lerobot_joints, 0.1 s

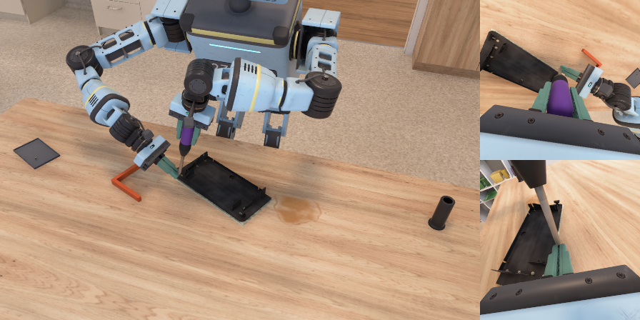R joints 95 51 -92 106 -65 27 -53, 490 -83 77, 14 83 -53, 98 -18 -1, 2. L joints 119 14 -80 88 -82 87 -105, 498 -30 236, -4 -25 -97, 1 -97 25, 34. Torso joints 395. Base. Camera 1341 382 942, -73 -22 -65, -30 95 1
{"right_j1.pos": 95.0, "right_j2.pos": 51.0, "right_j3.pos": -92.2, "right_j4.pos": 106.5, "right_j5.pos": -65.1, "right_j6.pos": 26.8, "right_j7.pos": -53.1, "right_grip.pos": 1, "left_j1.pos": 119.2, "left_j2.pos": 13.9, "left_j3.pos": -79.6, "left_j4.pos": 87.7, "left_j5.pos": -82.5, "left_j6.pos": 87.4, "left_j7.pos": -105.5, "left_grip.pos": 31, "t1.pos": 395.0, "forward.pos": 0.0, "left.pos": 0.0, "turn_left.pos": 0.0}

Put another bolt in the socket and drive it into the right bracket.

{"right_j1.pos": 95.0, "right_j2.pos": 51.0, "right_j3.pos": -92.2, "right_j4.pos": 106.5, "right_j5.pos": -65.1, "right_j6.pos": 26.7, "right_j7.pos": -53.1, "right_grip.pos": 0, "left_j1.pos": 119.1, "left_j2.pos": 14.0, "left_j3.pos": -79.6, "left_j4.pos": 87.9, "left_j5.pos": -82.5, "left_j6.pos": 87.2, "left_j7.pos": -105.3, "left_grip.pos": 23, "t1.pos": 395.1, "forward.pos": 0.0, "left.pos": 0.0, "turn_left.pos": 0.0}
